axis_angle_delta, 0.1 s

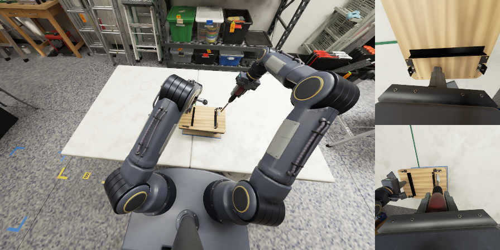R 591 -220 281, -3 31 -95, -2 -95 -31, 34. L 568 62 113, 4 20 -98, -98 18 0, 0. Base. Camera 43 5 798, 52 5 -85, 10 -100 0

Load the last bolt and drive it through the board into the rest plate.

right position: 0.8 1.7 0.9; rotation: -0.99 -0.14 0.00 10.0; gripper: 0.0
left position: 0.0 0.0 0.0
base: 0.0 0.0 0.0
